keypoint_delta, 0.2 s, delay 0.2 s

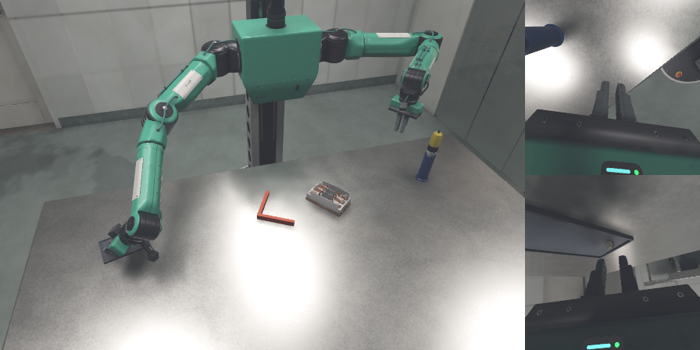R -477 897 707, -71 68 20, -27 0 -96, 20. L 532 790 1194, 0 100 0, -77 0 64, 11. Base. Camera 943, 0 65 76, 100 1 0

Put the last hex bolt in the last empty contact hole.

R499505500 L500500500 B500500500
